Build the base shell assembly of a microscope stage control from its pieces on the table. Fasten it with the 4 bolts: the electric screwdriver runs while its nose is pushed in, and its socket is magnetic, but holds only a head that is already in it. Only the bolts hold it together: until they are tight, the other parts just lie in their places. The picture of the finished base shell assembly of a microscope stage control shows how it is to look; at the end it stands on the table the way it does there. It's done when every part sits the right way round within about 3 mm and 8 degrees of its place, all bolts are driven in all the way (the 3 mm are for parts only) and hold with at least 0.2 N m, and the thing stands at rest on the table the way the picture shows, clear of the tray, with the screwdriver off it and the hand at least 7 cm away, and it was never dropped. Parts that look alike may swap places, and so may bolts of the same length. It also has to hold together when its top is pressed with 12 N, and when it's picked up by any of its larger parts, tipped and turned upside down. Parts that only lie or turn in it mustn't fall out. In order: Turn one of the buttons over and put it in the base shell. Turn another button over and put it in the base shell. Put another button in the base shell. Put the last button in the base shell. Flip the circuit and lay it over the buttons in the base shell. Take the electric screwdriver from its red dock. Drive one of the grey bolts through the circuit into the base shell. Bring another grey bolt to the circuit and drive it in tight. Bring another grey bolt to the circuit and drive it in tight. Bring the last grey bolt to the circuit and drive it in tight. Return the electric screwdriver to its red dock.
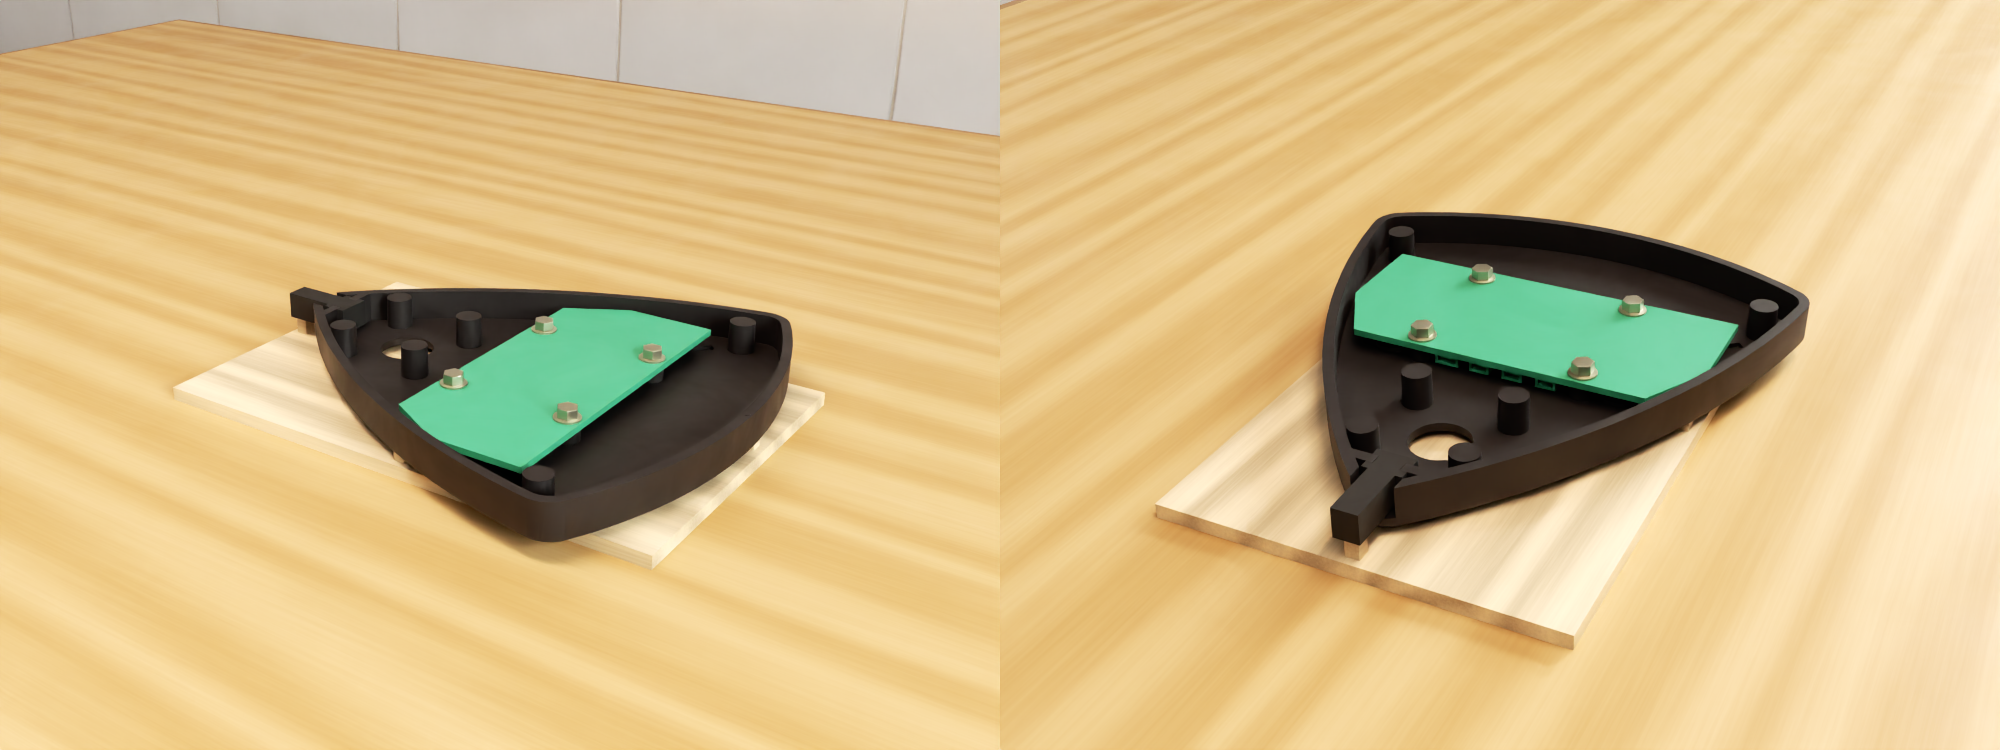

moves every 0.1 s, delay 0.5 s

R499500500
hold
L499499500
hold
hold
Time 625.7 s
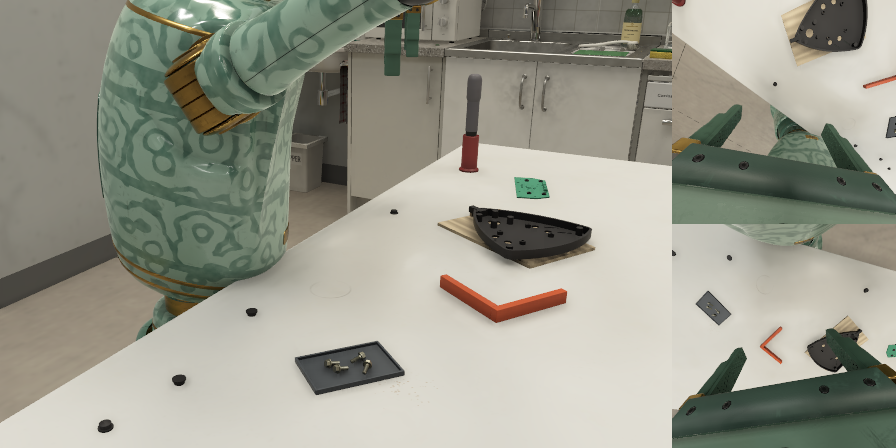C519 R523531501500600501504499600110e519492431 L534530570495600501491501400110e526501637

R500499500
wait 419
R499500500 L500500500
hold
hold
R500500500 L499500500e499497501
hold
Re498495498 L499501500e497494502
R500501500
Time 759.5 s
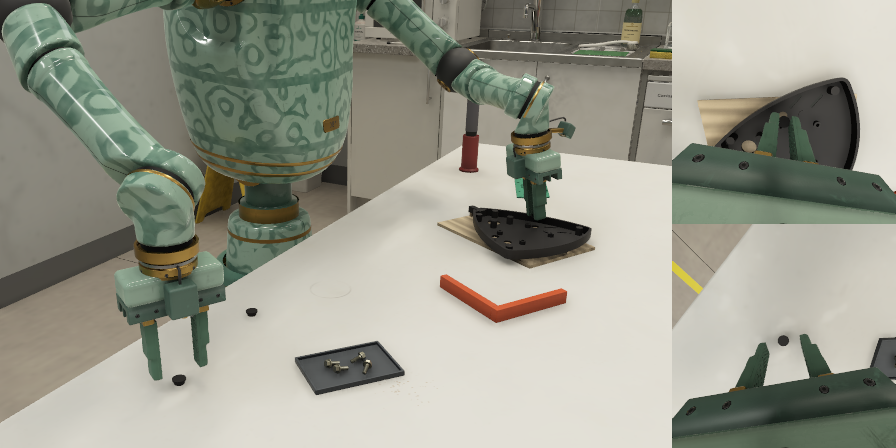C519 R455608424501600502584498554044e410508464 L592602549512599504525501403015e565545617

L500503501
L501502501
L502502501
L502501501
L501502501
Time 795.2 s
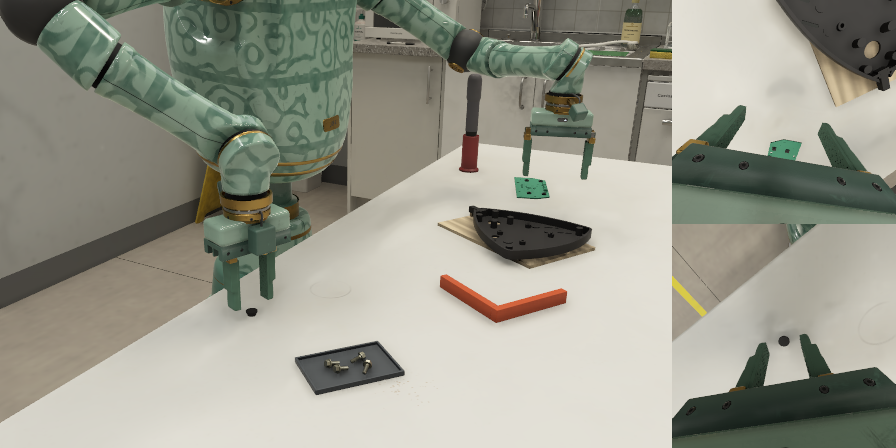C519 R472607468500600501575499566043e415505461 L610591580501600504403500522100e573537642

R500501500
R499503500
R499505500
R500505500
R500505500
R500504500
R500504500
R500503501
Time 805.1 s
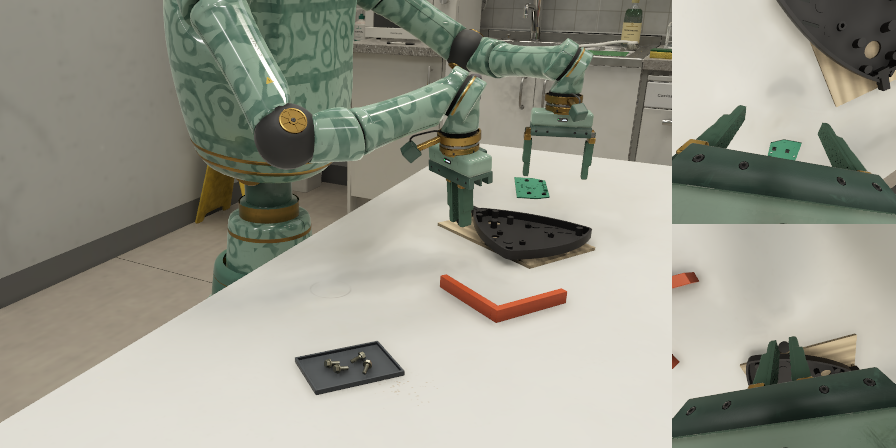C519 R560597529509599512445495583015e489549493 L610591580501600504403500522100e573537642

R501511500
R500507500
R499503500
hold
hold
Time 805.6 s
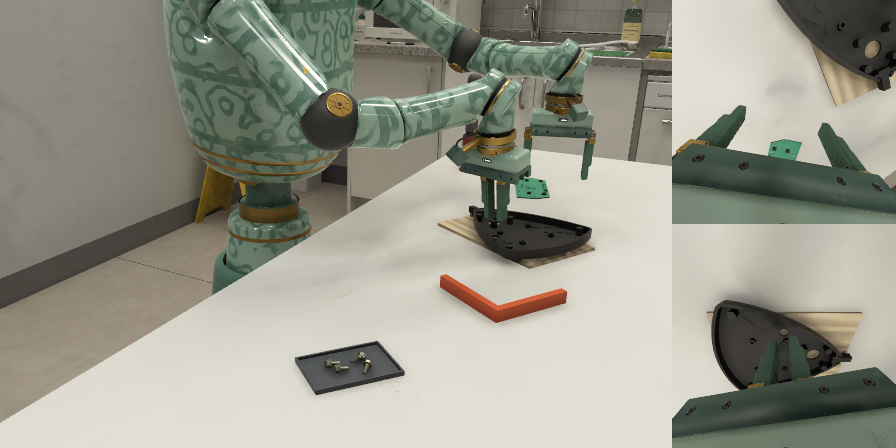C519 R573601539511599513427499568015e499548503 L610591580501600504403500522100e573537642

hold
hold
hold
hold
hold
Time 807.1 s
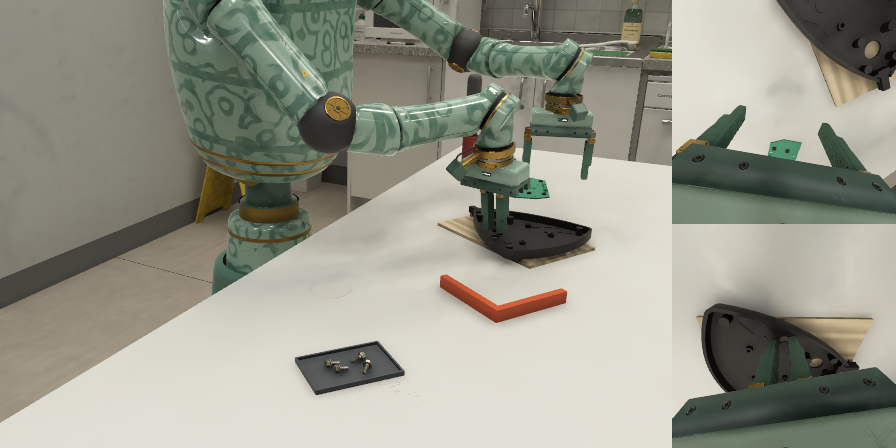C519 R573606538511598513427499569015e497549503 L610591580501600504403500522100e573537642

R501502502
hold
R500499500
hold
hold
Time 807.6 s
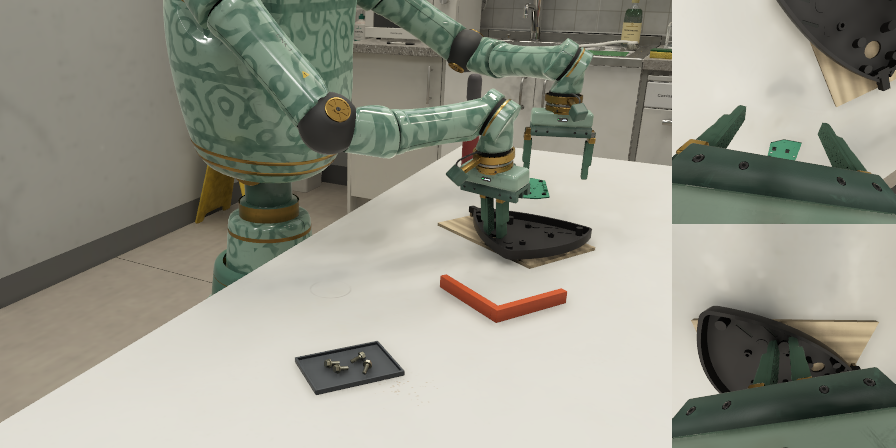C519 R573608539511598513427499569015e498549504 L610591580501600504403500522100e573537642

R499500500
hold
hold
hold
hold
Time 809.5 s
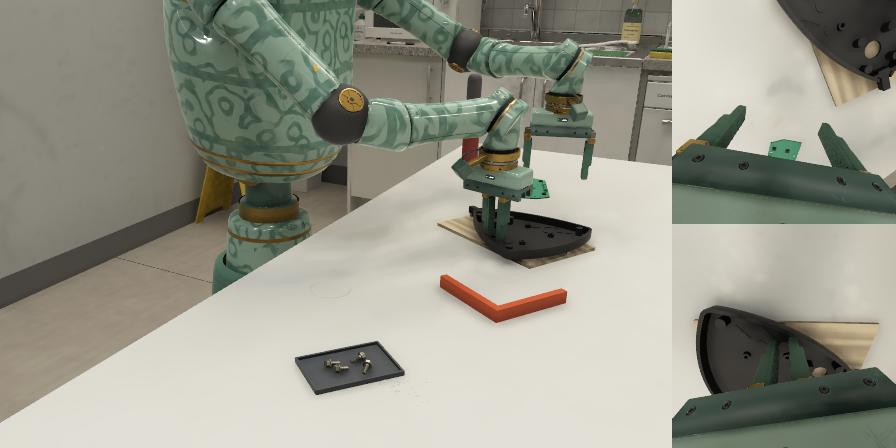C519 R573609539502600504427498569015e503546509 L610591580501600504403500522100e573537641

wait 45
L499498500
L499496498499502500500e497505499
L499494498498504499500e493511497
L500493499497504499500e489515497
L501492502497504498500e486517496
L502492508497504498500e483520496
L504494516498503498500e480522497
L505497525e478523497
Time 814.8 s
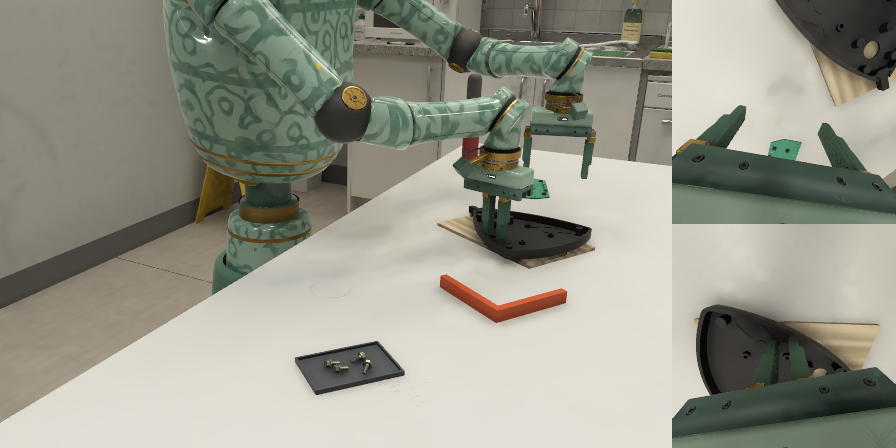C519 R573609539501600503427499568015e503546509 L610590579501600503403500525100e572539641

L505501533500499499500e476523498
L503505541502497499500e474522499
L500509546503496500500e475519500
L497511547504496501500e477516500
L495511543505496501500e480513500
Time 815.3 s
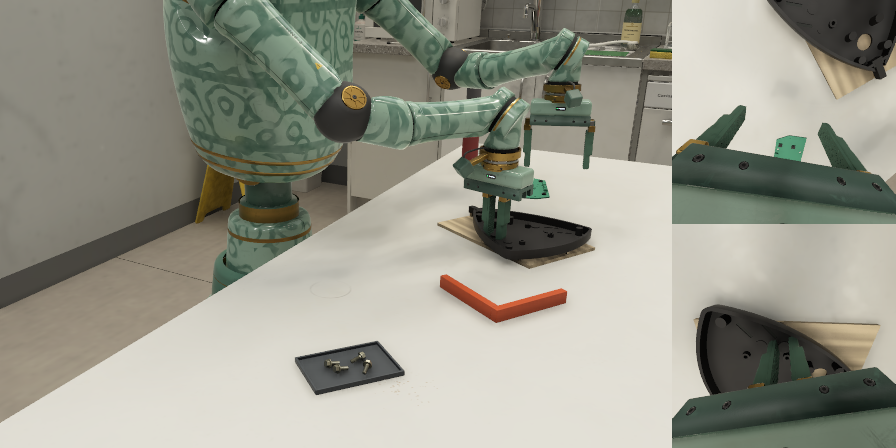C519 R573609539501600503427499568015e503546509 L611587583504600497405504531100e565548640

L494509535505496501500e485510500
L495506523
L497502511502499501500e496502500
hold
hold
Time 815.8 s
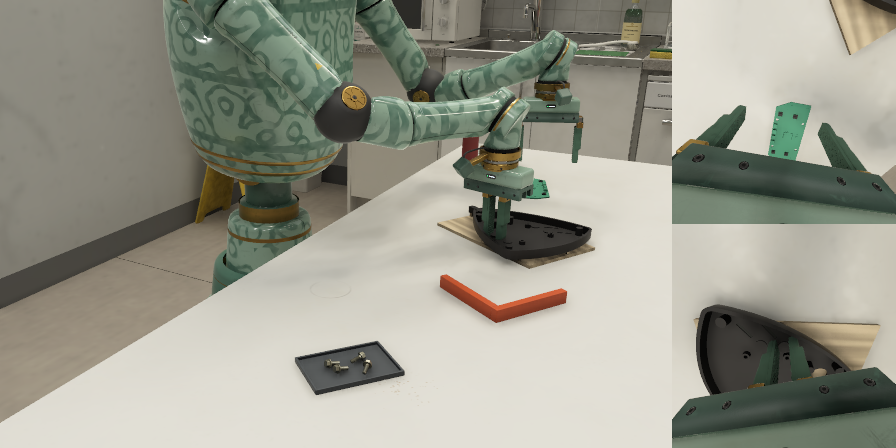C519 R573609539501600503427499568015e503546509 L612590607503600501403503525100e549560640

hold
hold
hold
hold
hold
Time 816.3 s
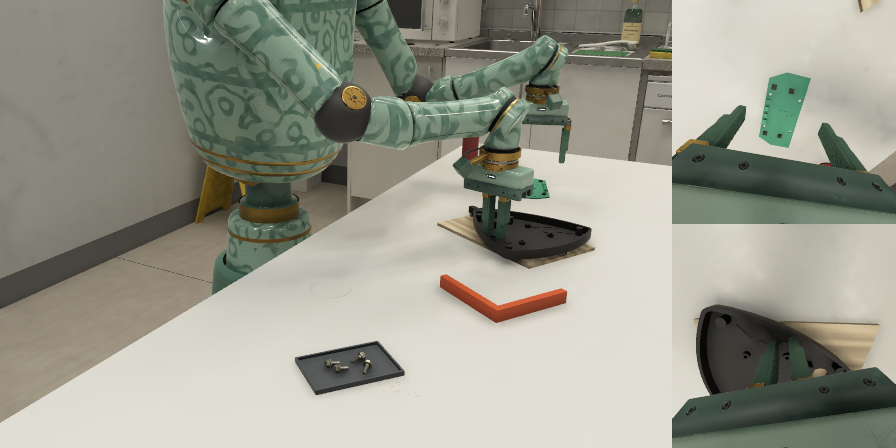C519 R573609539501600503427499568015e503546509 L610593615502600504403501522100e546562640

hold
hold
hold
R500500500
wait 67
R499500500500500500515
R499500500500500500505
hold
R500500500
hold
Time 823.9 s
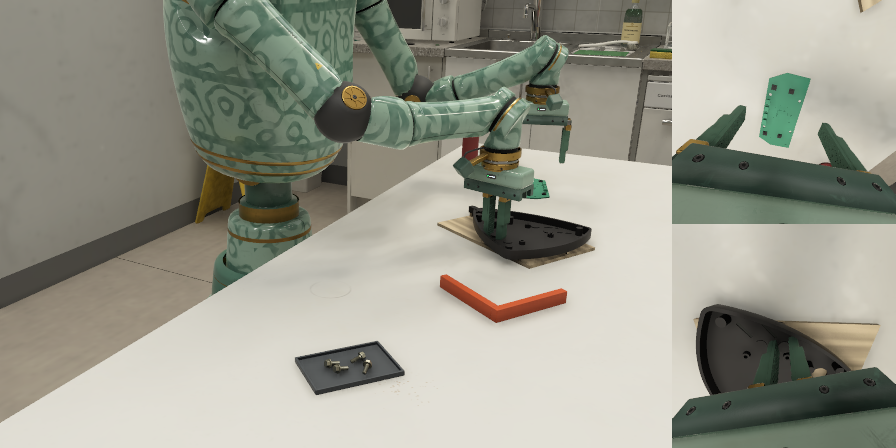C519 R573609539501600503427499568015e503546509 L610593615502600505403501522100e546562640

R500496501 L500502500
R500490501 L500506500
R500482500 L499511500
R500475499 L499516499
R499476499 L499515500
R499482500 L499511501
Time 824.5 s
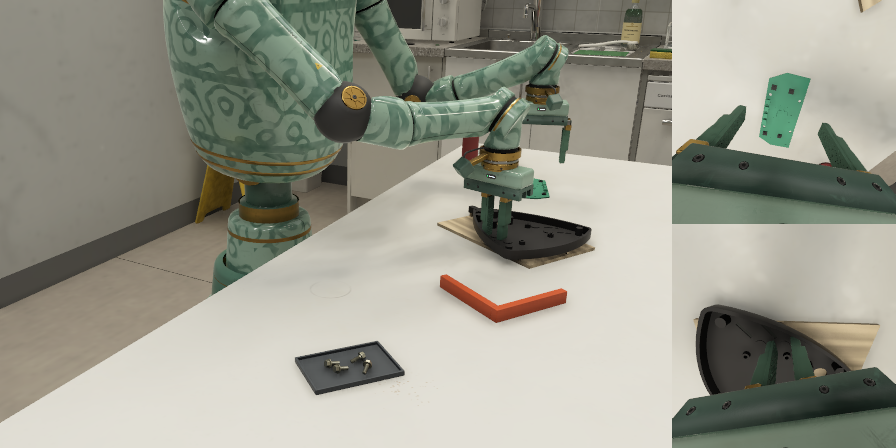C519 R573608539501600503427499568020e503546509 L610593615502600505403501522100e546562640

R500489500 L499506501
R500496500 L500502500
hold
hold
hold
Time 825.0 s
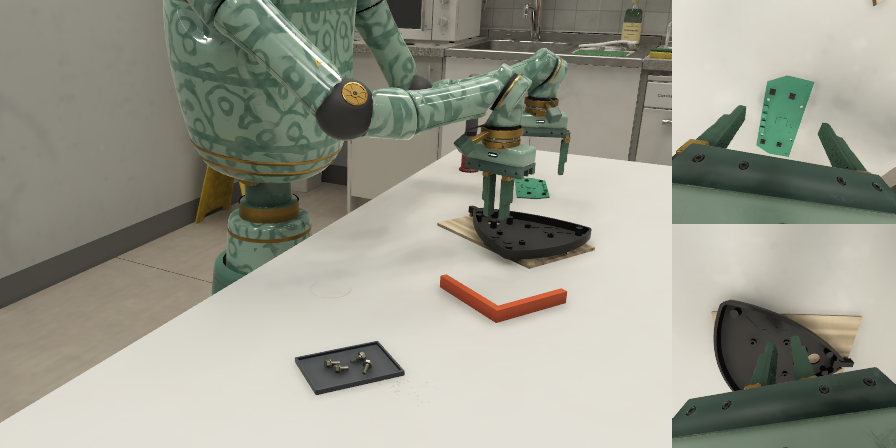C519 R573598539501600503427499568020e504544506 L610600615502600505403500522100e545562643

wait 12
L500501500500500500503
L500504500
L500508500500500500484
L500513501
L500513501500500500490
L499510501
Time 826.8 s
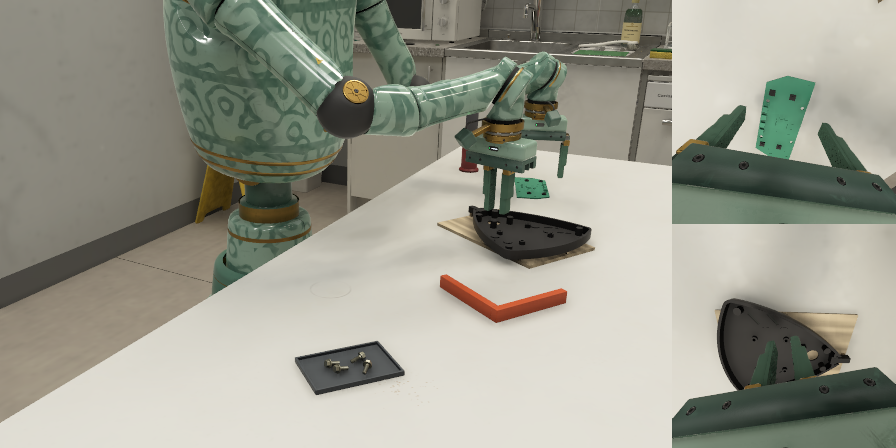C519 R573597539501600503427499568020e504543506 L610601615502600505403501522100e545562643

L499506501
hold
hold
hold
hold
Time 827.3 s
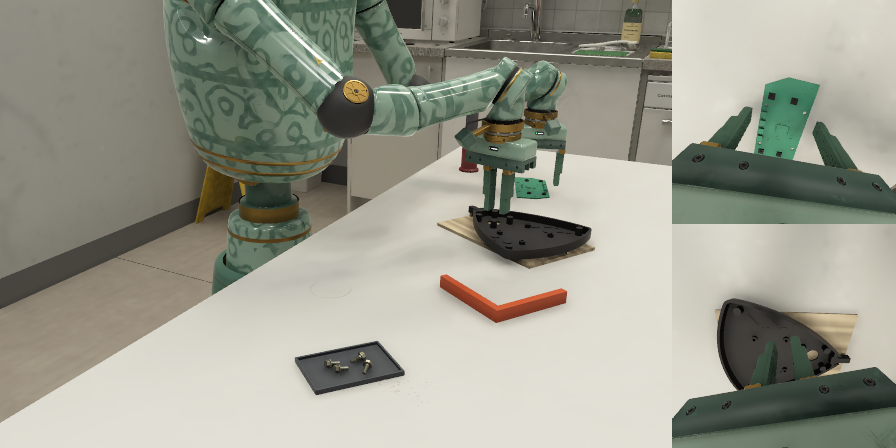C519 R573597539501600503427499568020e504543506 L610606615501600505403500522084e545562644

L500500500500500500496
hold
L499501500
L499502500
L500503500
L500503501
L500503500
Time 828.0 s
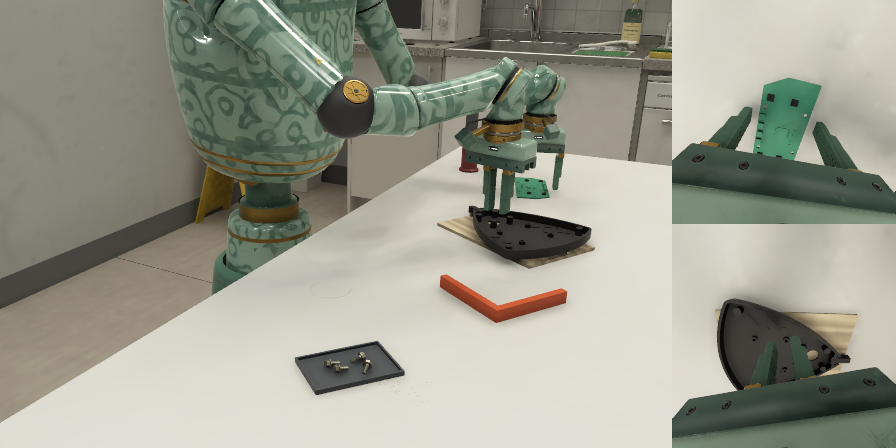C519 R573597539501600503427499568020e504543506 L610608615502600505403500522080e545562644

L499503500
L499502500
L500502500
L500503500
L500500500
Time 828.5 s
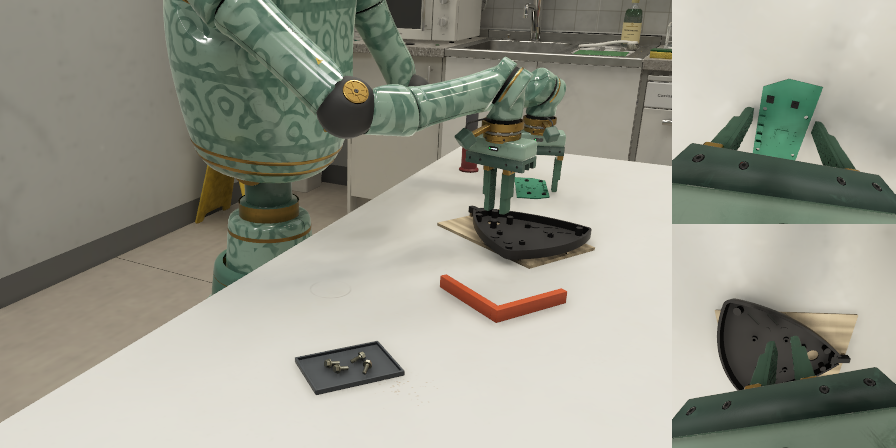C519 R573597539501600503427499568020e504543506 L610609615501600505403500522080e545562645

hold
hold
hold
hold
hold
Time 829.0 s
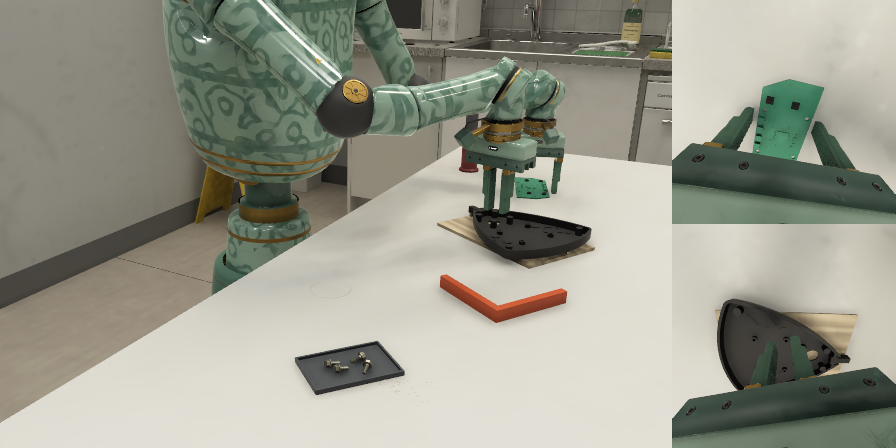C519 R573597539501600503427499568020e504543506 L610610615502600505403501522081e545562645

L499500500500500500460
L499500500500500500460
L500500500500500500460
L501500500499501500490
L500500500499500500490
L500500500500500500490
hold
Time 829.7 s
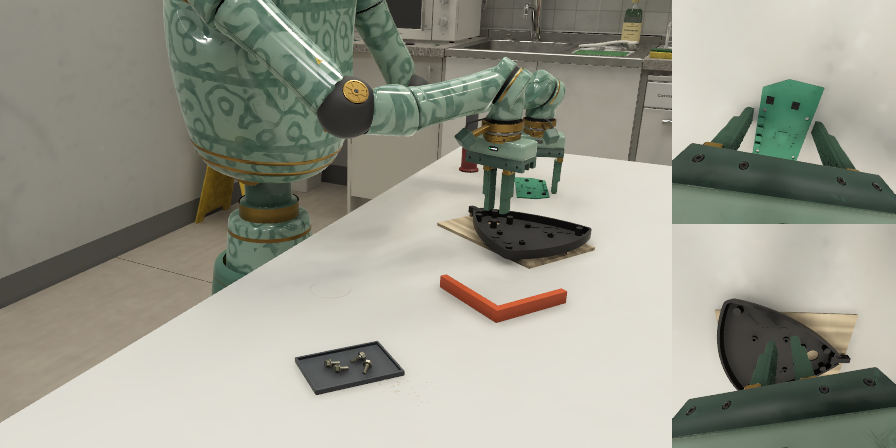C519 R573597539501600503427499568020e504543506 L610610615502600505403501522069e545562645

hold
hold
hold
hold
hold
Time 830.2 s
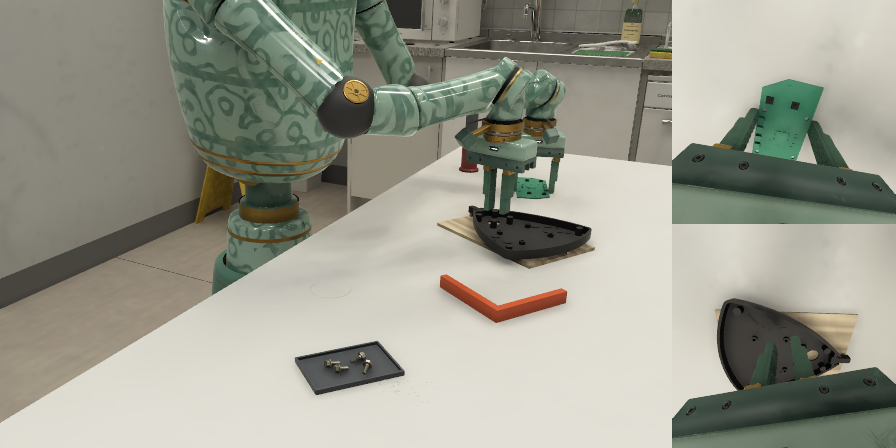C519 R573597539501600503427499568020e504543506 L610610615501600504403500523069e545562645

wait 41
R500499500500500500505
R499497501501498498500 L499496500
R499493501504496495519 L499491500
R498486502508492489500 L499483499500499500500
R497478504511488483519 L498474497499497500500
R495473505512486479500 L495471492496492500500
R495471505513485477518 L491474486492484501500
R495471505513484475500 L485480479488477504500
R495470505512485474510 L481484472484472507500e491504504
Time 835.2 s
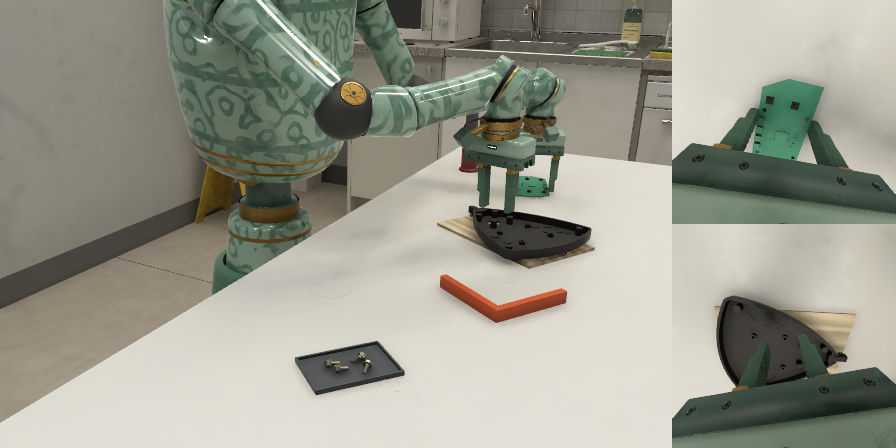C519 R573594539507600507424500565043e500545502 L610607615501600504403500523069e545562644

R495469505510486473500 L478486467483471511500e498498523
R495468505509487471500 L476486465482473516500e501497520
R495468504509489471500 L475486463483477521500
R495467503508490470500e465512501 L477483460485481525500
R495466503507491469500 L479478459487485528500
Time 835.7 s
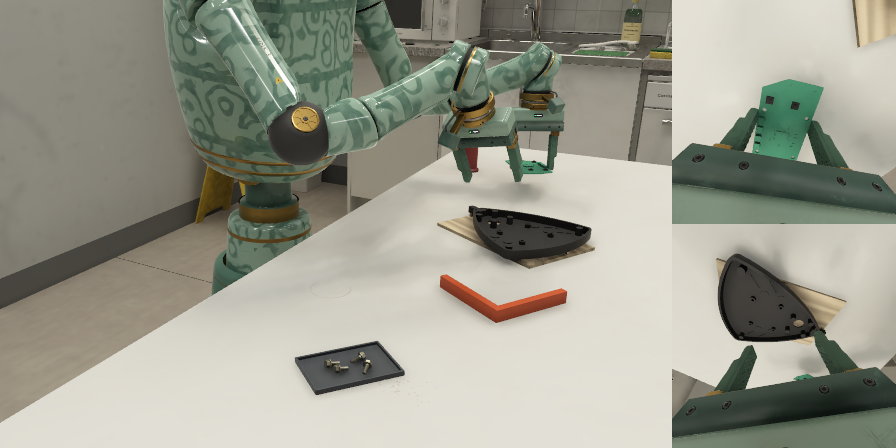C519 R570578542540585535413523544090e481553490 L605595608499599489400499494069e541564641

R494466503506493469500 L480474461488488529500
R494466503506495469500 L480470462490490531500
R494467503506496470500e479508509 L480467463491493532500e519490491
R499474505505498475500 L482464464493495533500
R505482508503500483500 L484463465494496534500
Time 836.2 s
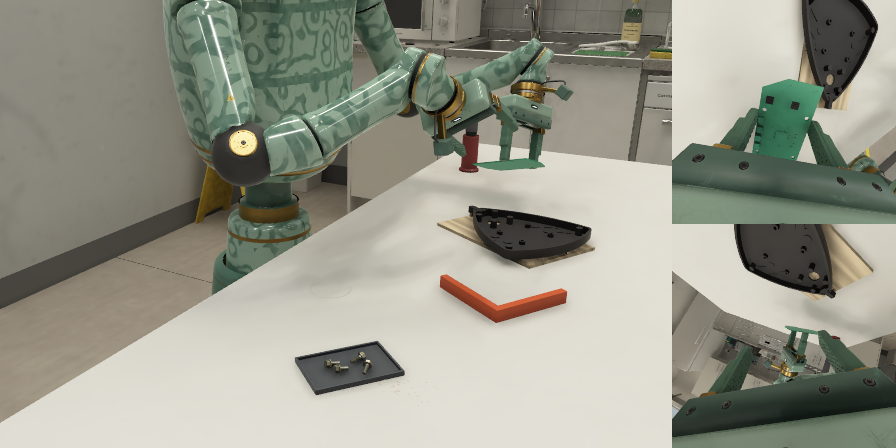C519 R566560545566548557428561533090e463558489 L592587588477588458420458458069e545562645

R508490509502500491500 L486462467495497534500e515490482
R508496508501500496500 L485461467496498534500
R505499504 L486462467497500532500e507494475
R502499502 L488464469498501531500
L491471475498501526500e500498477
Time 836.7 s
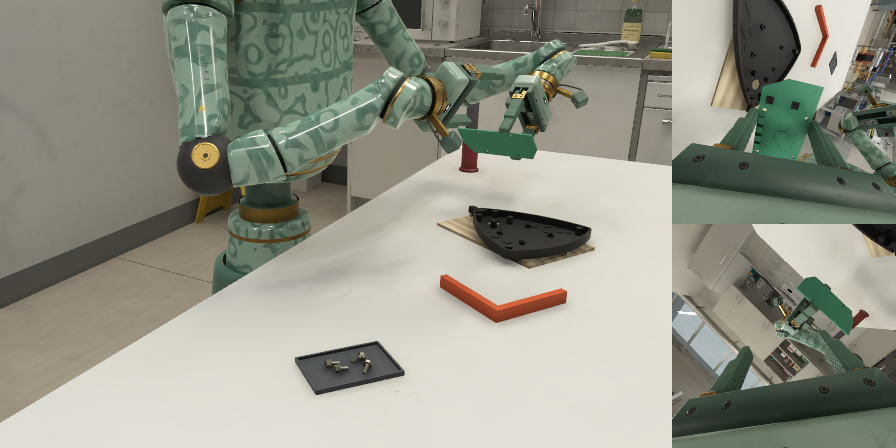C519 R564545546575508565461586534090e454562492 L582571569444559442459419458069e553557641

L493480483498500518500
L495488490499500510500
hold
hold
hold
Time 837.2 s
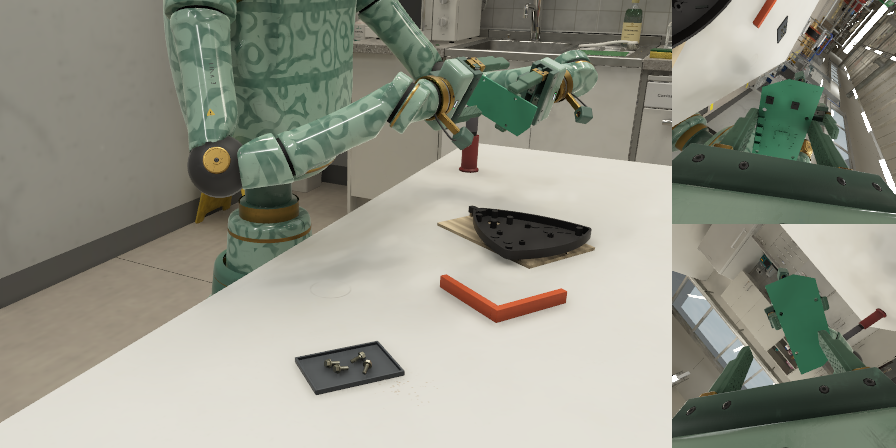C519 R567542549576500565469588536090e457563496 L574549550422509439519410462069e559553627

hold
hold
hold
R500499501500500500496
R502499502
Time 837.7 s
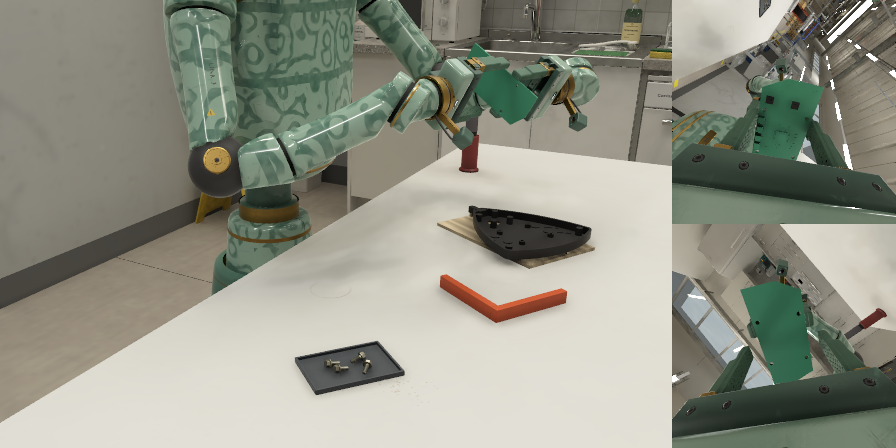C519 R567542549576501565469588536090e457563496 L572545546421498439531413463069e558553625

R504498504
R505498506
R505499506
R505499504
R503499502499500501503
hold
R500499501500500500495
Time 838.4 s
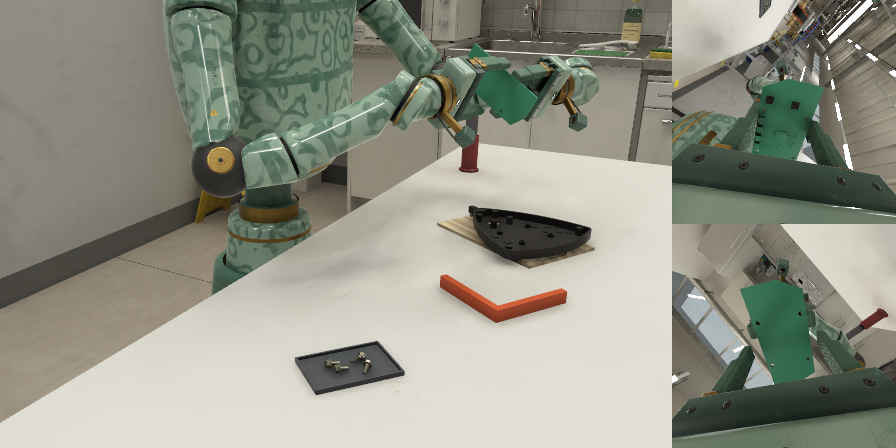C519 R569541551576500565469588536086e459563497 L572545546421498439531412463069e558553625

hold
hold
R499500500
hold
hold
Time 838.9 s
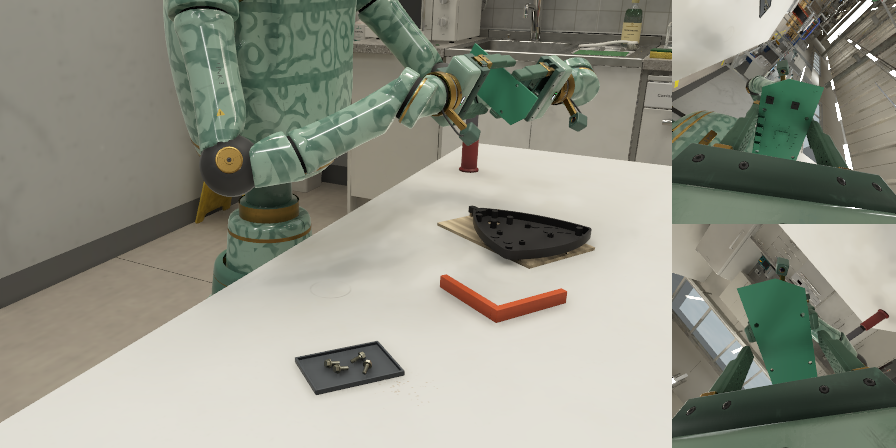C519 R570541552576502565468588535089e461563498 L572545546421498439531412463069e558553625

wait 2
R500499500500500500460
R500499500500500500460
R500500500500500500460
R500499500500500500490
R500499500500501500490
R500499500500501499490
hold
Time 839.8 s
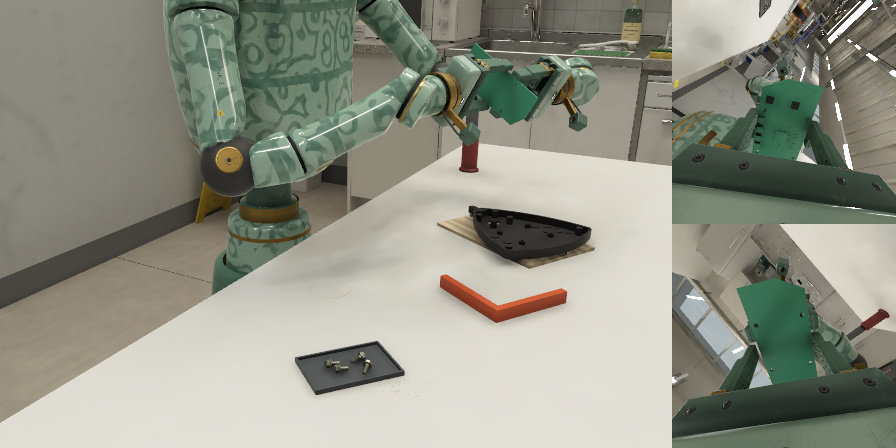C519 R570541552576502565468588535068e461563498 L573545546421498439531413463069e558553625

hold
R500498499500500500500
hold
R500499500
hold
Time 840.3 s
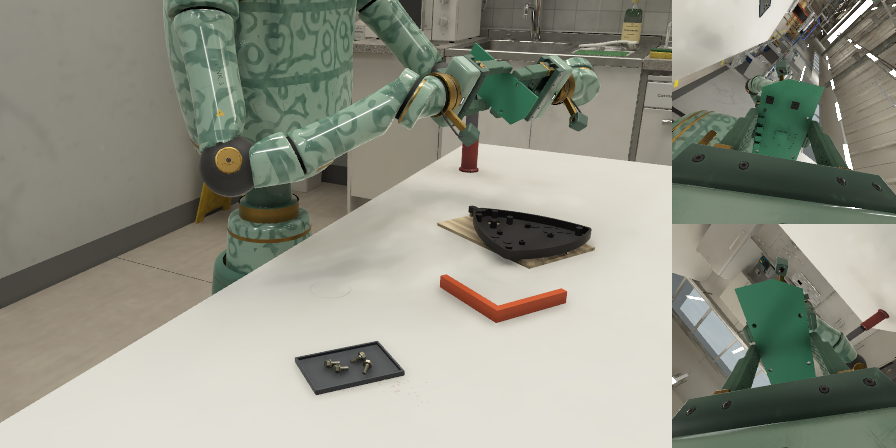C519 R570542552576501565468588535068e461564498 L573545546421498439531412463069e558553625

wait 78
L499500500500500500515
hold
hold
hold
R498500500 L501499502
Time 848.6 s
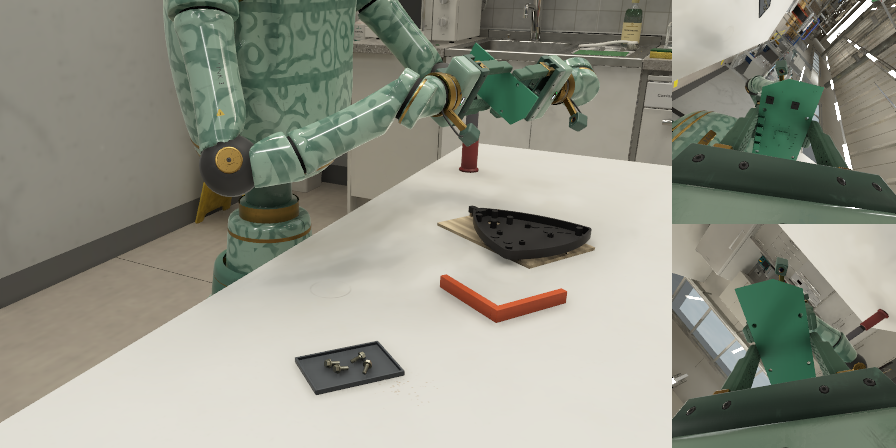C519 R570542552576502565468588535068e461563498 L573545546421498439531413463069e558553625

R496499498 L505500506
R495499496 L508498512
R495500496 L507493519500499502500
R496500497 L500487524500497506500
R497500499 L488480527499495510500
L477473528499494512500e472520531
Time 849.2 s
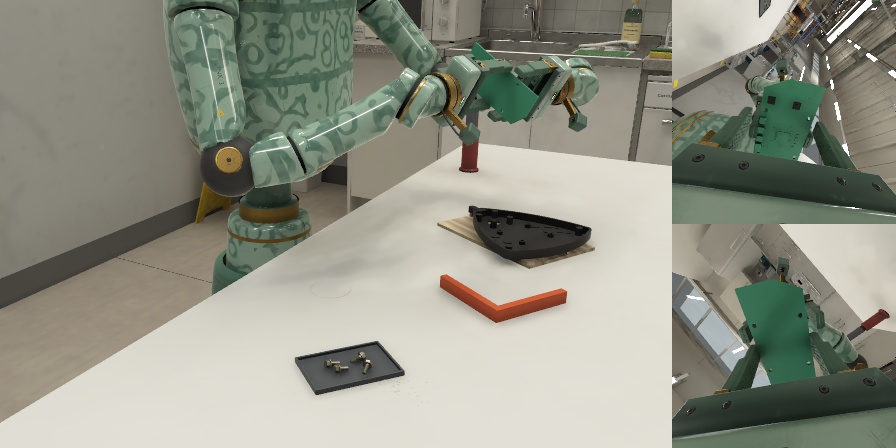C519 R570541552576501565468588535068e461563497 L573545547421498439531413463084e559553626

L471469528499494513500
L468467527498494514500
L467466526498494513500e462515528
L464468524499495511500
L461471518499497509500e464510518
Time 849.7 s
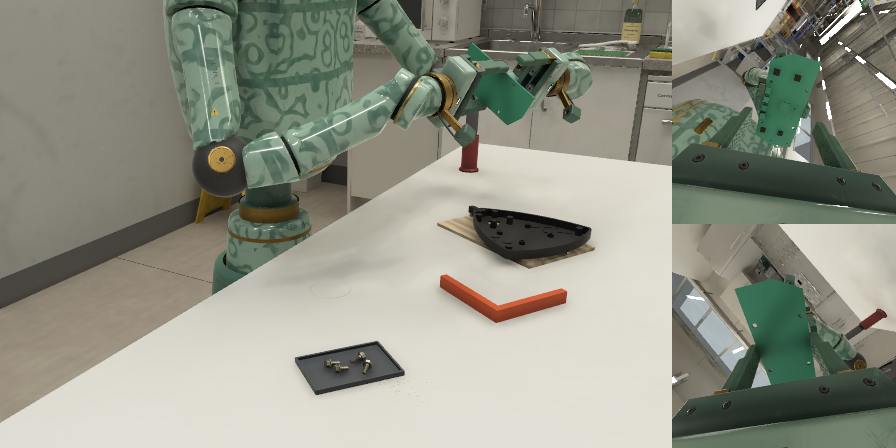C519 R568541550576501565468588535068e459563496 L572538558426490434542416465084e553558639

L462481507499500502500
L468494492499504493500
L477508478500508486500
L487519468501511480500e526497471
L494522468501511480500
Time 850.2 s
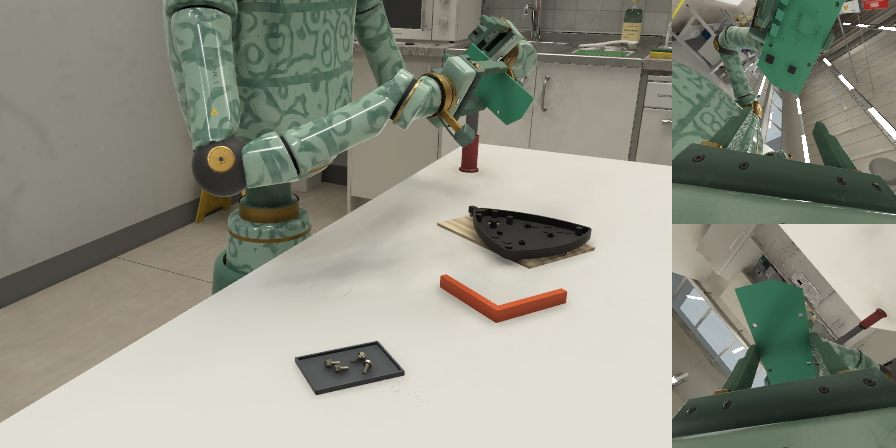C519 R568541550576501565468588535068e459563496 L554521572438474426563428472084e533565654

L498518476501508485500
L499511486501504491500
L500505494
L500501499500500498500
L500500500
